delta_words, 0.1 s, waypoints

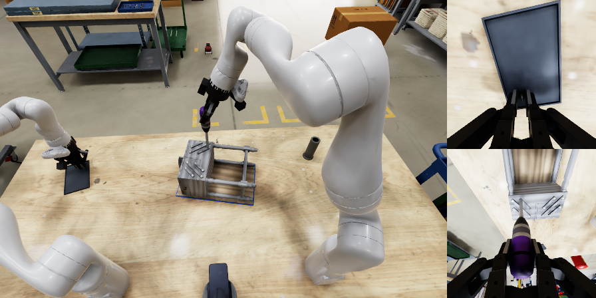R -59 506 564, -38 92 7, -19 -1 -98, 33. L -622 792 566, 0 100 0, -98 0 -18, 13. Camera 821, 0 77 63, 100 0 0

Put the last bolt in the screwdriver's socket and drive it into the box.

R down 4 tipaway 0 close 11 L right 0 ccw 1
